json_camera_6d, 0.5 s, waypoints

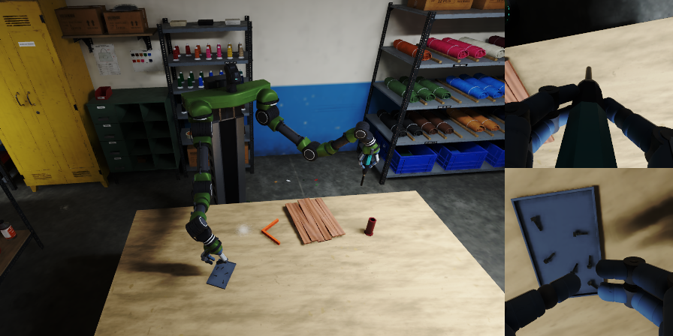R -178 457 1413, 1 82 57, -93 -19 30, 13, tips 0 -16 129, 12 15 130, -12 15 130. L 656 -12 1693, 1 82 57, 98 9 -14, 19, tips 0 19 145, 12 -18 147, -12 -17 146. Base. Camera 2000, -1 -82 -57
{"right": {"position": [-0.178, 0.457, 1.413], "rotation": [-0.359, 0.533, -0.766, -0.933, -0.194, 0.303], "gripper": 0.013, "thumb": [0.000, -0.016, 0.129], "index": [0.012, 0.015, 0.130], "middle": [-0.012, 0.015, 0.130]}, "left": {"position": [0.656, -0.012, 1.693], "rotation": [0.172, -0.564, 0.807, 0.985, 0.094, -0.145], "gripper": 0.019, "thumb": [0.000, 0.019, 0.145], "index": [0.012, -0.018, 0.147], "middle": [-0.012, -0.017, 0.146]}, "base": [0.000, 0.000, 0.000]}

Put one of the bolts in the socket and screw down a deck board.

{"right": {"position": [-0.182, 0.460, 1.413], "rotation": [-0.360, 0.535, -0.764, -0.933, -0.192, 0.305], "gripper": 0.014, "thumb": [0.000, -0.016, 0.130], "index": [0.012, 0.015, 0.130], "middle": [-0.012, 0.015, 0.131]}, "left": {"position": [0.650, -0.014, 1.688], "rotation": [0.174, -0.565, 0.806, 0.985, 0.092, -0.149], "gripper": 0.004, "thumb": [0.000, -0.004, 0.135], "index": [0.012, 0.004, 0.137], "middle": [-0.012, 0.003, 0.137]}, "base": [-0.022, -0.070, 0.147]}
